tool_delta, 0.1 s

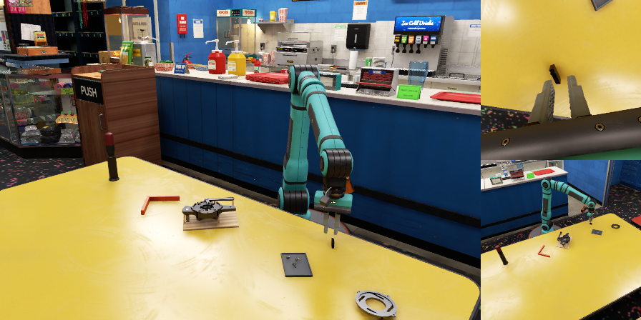R 288 605 1075, 0 100 -1, -95 1 30, 20. Base. Camera 1424, 0 33 95, 100 0 0

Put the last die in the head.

R500488514500500483500 B500500500
